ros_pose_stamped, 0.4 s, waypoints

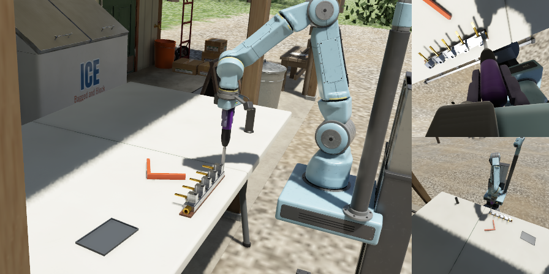R 411 119 214, 0 -1 -100, -20 -98 1, 32. Base. Camera -20 1524 720, 31 -88 -36, -93 -36 9
pose: {position: {x: 0.4114, y: 0.1195, z: 0.2138}, orientation: {x: 0.995, y: -0.101, z: 0.002, w: 0.003}}
gripper: {position: 0.0324}
base: {forward: 0.0000, left: 0.0000, turn_left: 0.000}

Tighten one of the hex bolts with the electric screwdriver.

pose: {position: {x: 0.4107, y: 0.1187, z: 0.2084}, orientation: {x: 0.995, y: -0.101, z: 0.002, w: 0.005}}
gripper: {position: 0.0000}
